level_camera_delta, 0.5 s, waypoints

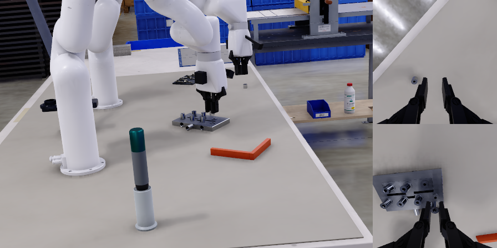R 44 509 1809, -1 100 1, 73 1 -69, 16. L 179 496 2256, 1 97 -23, -68 -16 -71, 28. Camera 588, -2 30 95, 100 7 0

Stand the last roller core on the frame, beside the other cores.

R500502500499500500485 L516528542526501501500
